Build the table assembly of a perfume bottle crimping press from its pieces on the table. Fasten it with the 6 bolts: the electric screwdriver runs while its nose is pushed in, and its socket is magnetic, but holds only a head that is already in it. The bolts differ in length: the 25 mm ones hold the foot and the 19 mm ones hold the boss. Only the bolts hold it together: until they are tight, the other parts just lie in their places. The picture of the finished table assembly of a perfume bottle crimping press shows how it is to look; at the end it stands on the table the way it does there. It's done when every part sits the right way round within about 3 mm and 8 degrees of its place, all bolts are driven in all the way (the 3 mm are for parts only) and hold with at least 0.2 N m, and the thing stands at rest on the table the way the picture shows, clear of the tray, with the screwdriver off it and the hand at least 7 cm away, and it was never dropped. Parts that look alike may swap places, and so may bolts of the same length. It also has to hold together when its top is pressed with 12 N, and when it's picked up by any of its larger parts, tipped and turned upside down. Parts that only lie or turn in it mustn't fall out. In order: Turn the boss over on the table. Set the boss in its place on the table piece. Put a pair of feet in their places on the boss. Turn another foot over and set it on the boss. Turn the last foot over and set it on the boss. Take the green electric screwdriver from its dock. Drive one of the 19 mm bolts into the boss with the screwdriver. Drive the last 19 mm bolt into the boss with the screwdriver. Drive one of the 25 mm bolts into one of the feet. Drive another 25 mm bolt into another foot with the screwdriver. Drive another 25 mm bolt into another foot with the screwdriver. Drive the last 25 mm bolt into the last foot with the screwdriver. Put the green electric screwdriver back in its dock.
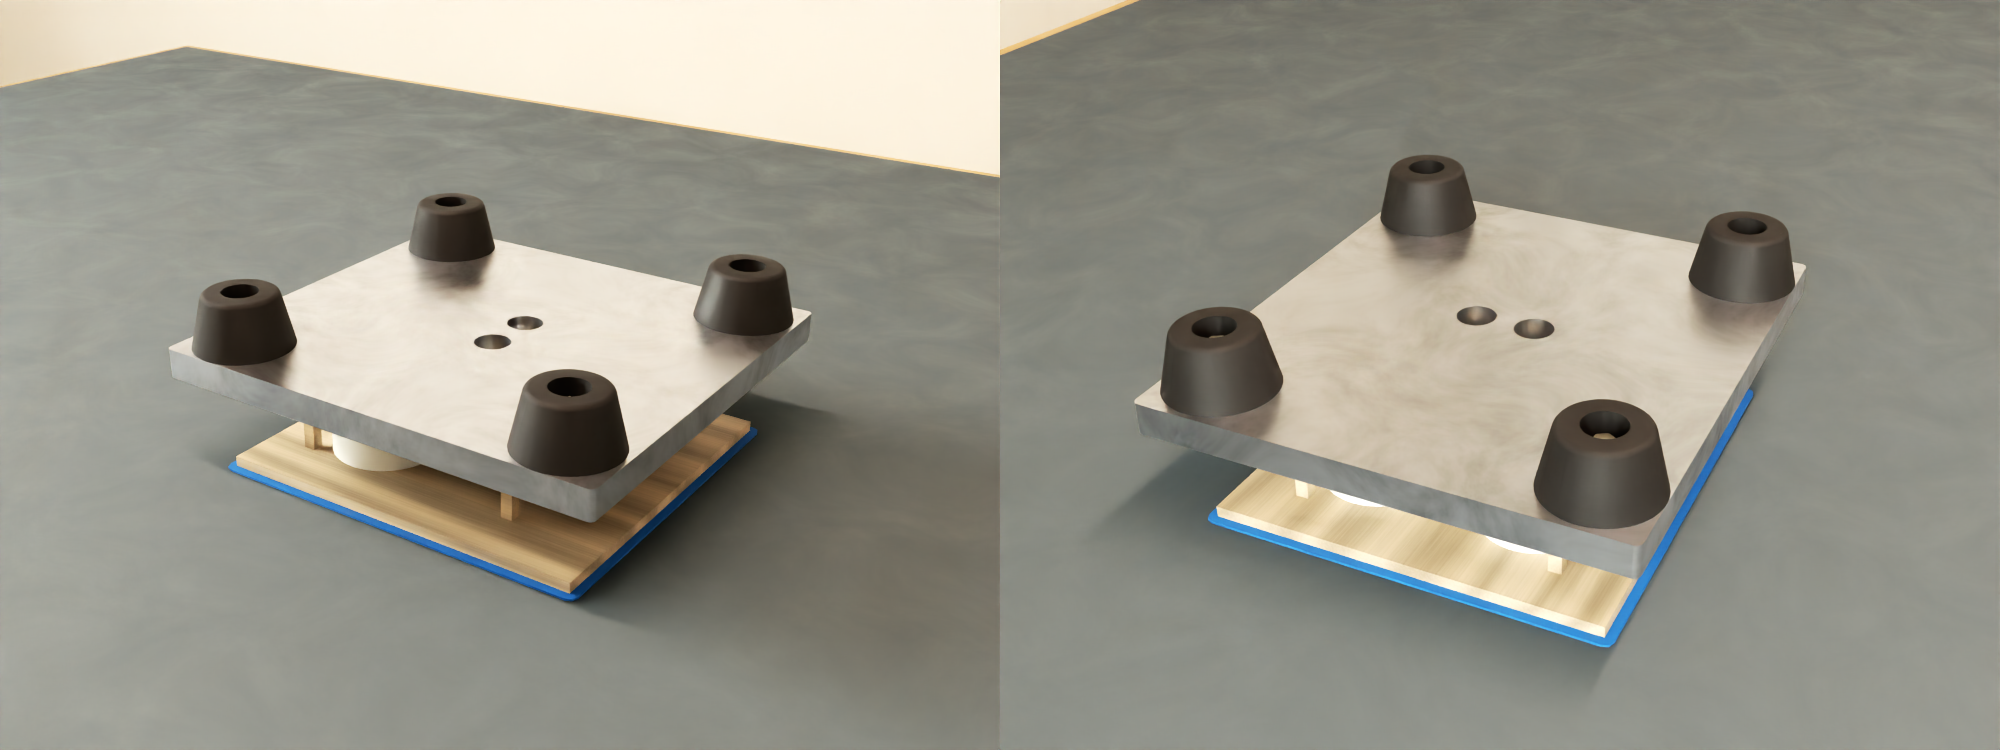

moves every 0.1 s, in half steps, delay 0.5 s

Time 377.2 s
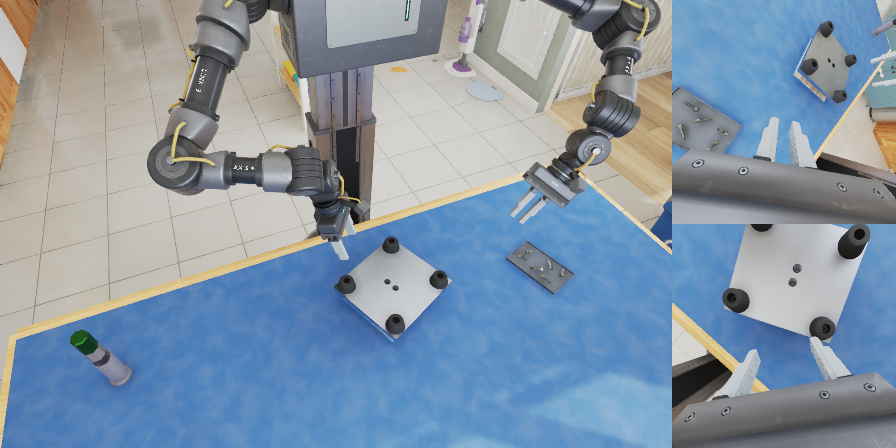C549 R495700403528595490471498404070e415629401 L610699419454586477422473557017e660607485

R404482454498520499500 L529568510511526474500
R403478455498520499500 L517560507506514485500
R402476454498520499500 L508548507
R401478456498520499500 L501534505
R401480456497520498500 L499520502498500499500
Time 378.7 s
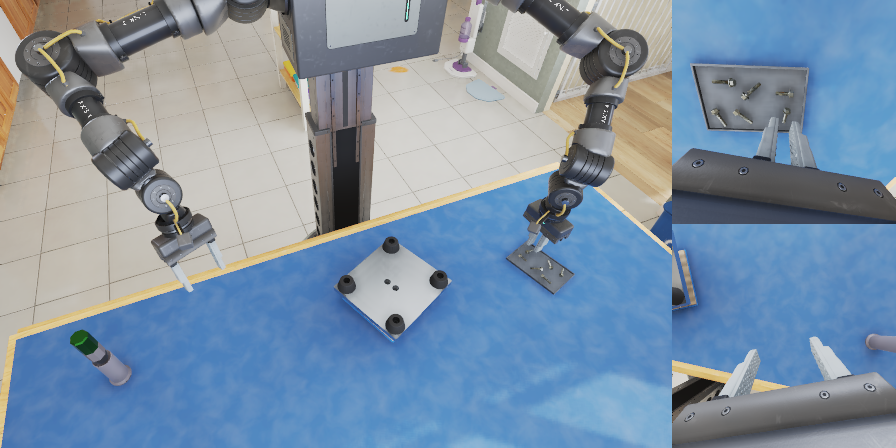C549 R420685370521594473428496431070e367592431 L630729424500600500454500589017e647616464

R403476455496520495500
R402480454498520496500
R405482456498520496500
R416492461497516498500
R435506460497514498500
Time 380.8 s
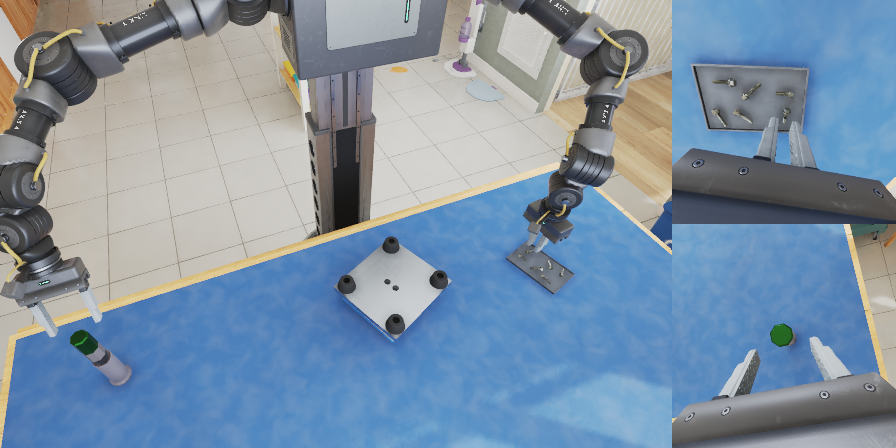C549 R369684343516591461407500463070e370595426 L630729424500600500454500589017e647616464

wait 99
R500500500
R501506498 L499504502
R502514497 L497510501
R503526490500498500500 L496514500
R505534484 L497516498
R508546479 L498516499
R510550478 L500514500
R512550479 L500510500
R510542483
R508534486
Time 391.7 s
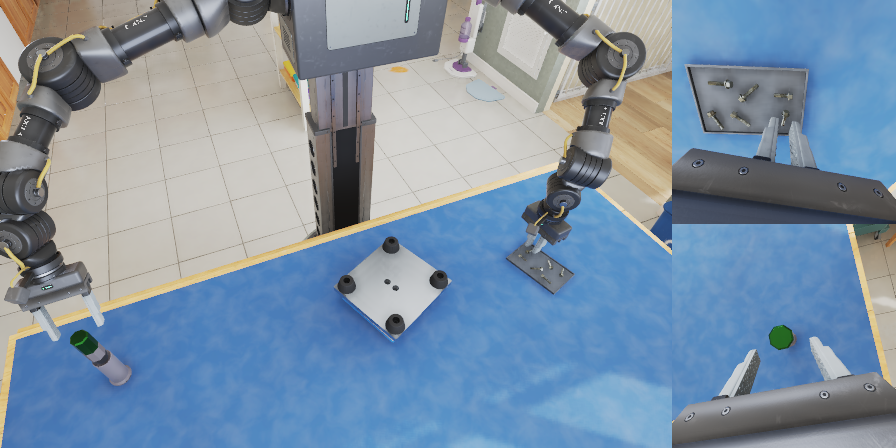C549 R369688342516591461408500462070e372599423 L629731424500600500454500589017e646617464

R503524490 L502500501
R501514494
R502508497
hold
hold
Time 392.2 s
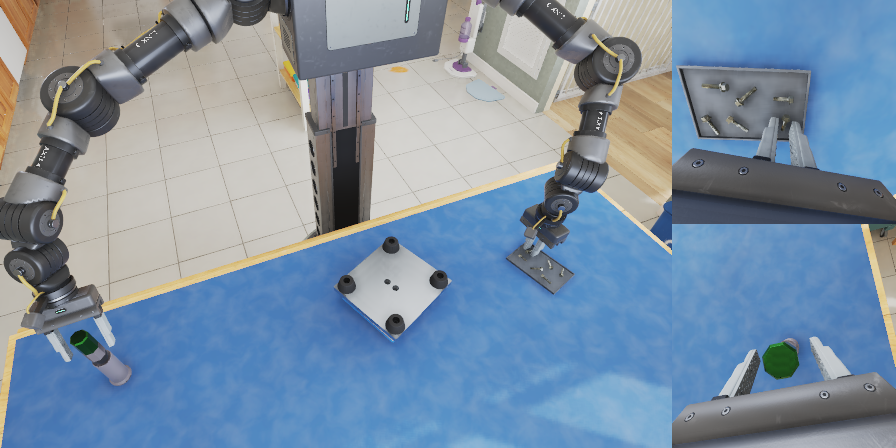C549 R371700337516591461408500462070e380608416 L629733423500600500454500589017e645619463

hold
hold
hold
hold
hold
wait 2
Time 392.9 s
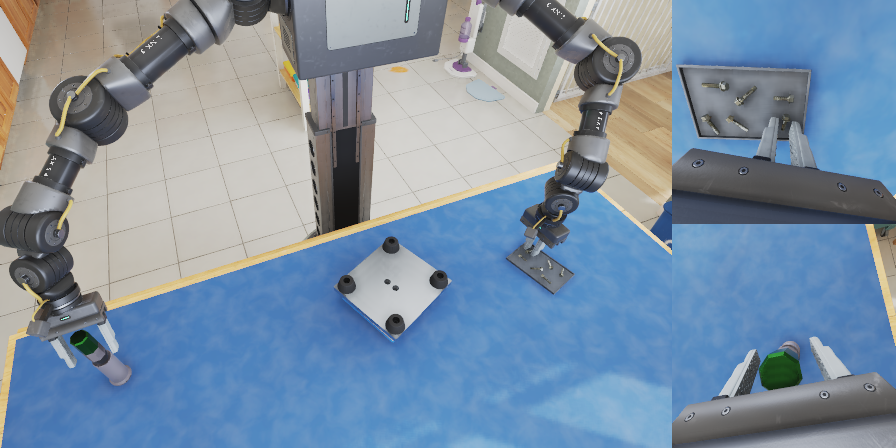C549 R372702336516591461408500462070e383609414 L629733424500600500454500589017e645619463

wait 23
R500500500500500500460 L500500500500500500491
R500500500500500500460
R500498500500500500460
R500498500500500500460
R499498502500500500460
R499500502500500500465
hold
hold
hold
hold
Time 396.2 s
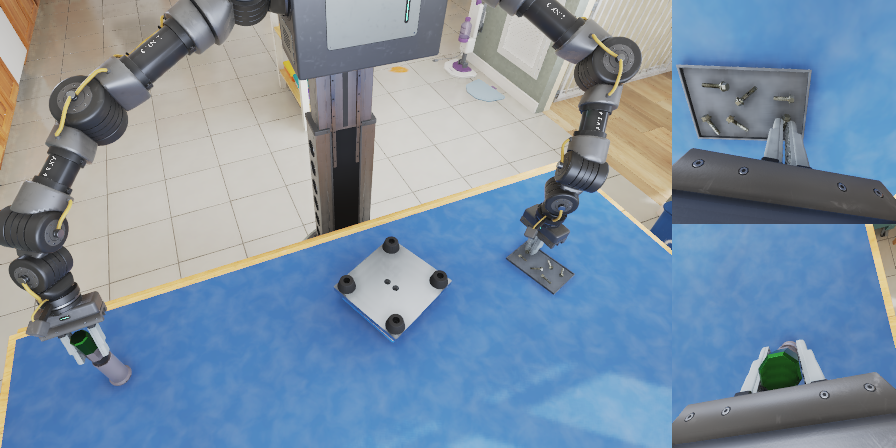C549 R372702336516591461408500462032e383609414 L629733423500600500454500589005e645619463

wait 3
L497500501
L496500500
L494500499
hold
hold
L500498500500500500504
L500498500500500500504
L500498500500500500504
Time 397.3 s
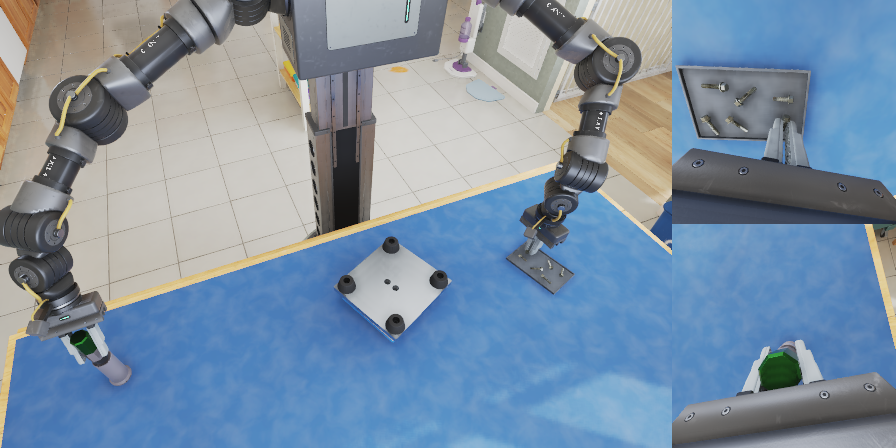C549 R372702336516591461408500462032e383609414 L629733423500600500454500589005e645619463

hold
hold
hold
hold
hold
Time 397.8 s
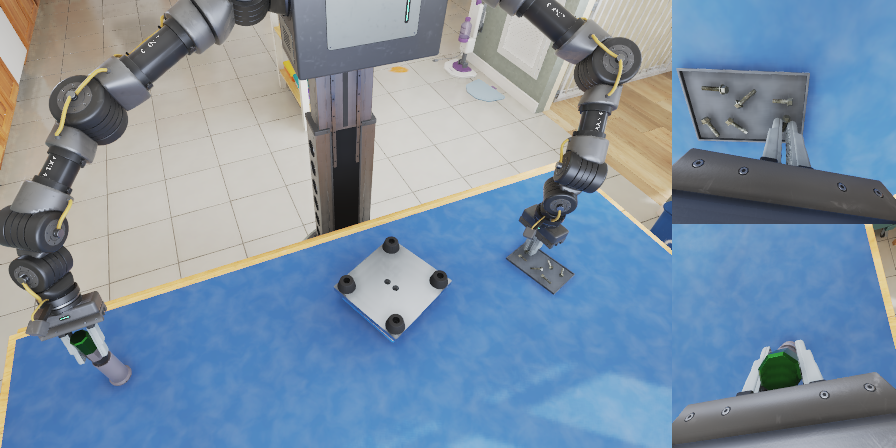C549 R372702336516591461408500462032e383609414 L629733423500600500454500589009e645619463

L500500500500500500503
L500500500500500500503
L500500500500500500503
L499500502500500500497
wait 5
L500500500500500500497
hold
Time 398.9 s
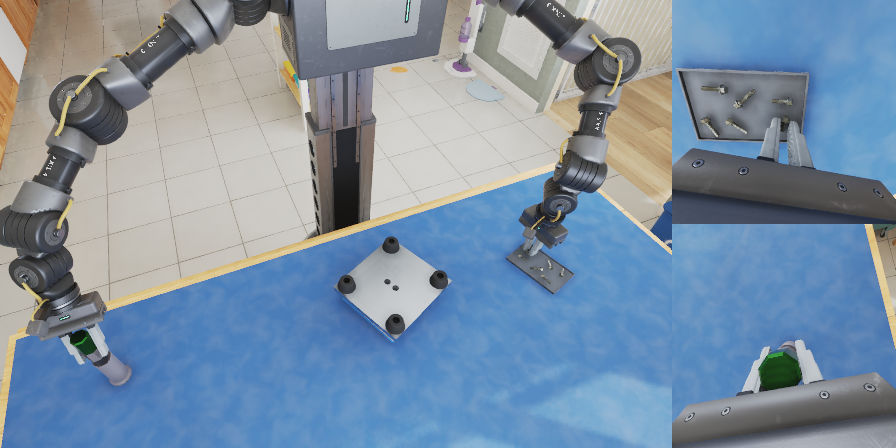C549 R372702336516591461408500462032e383609414 L628733423500600500454500589005e645619463

hold
L500500500500500500508
hold
hold
hold
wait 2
